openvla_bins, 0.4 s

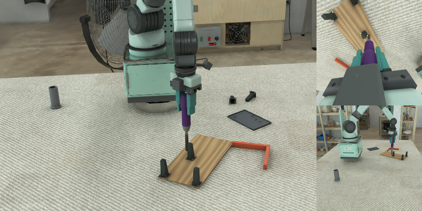R 91 10 1516, 4 91 42, -69 -28 67, 35. Camera 840, -4 -91 -42

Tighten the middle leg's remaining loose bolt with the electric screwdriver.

128 128 128 128 128 128 68
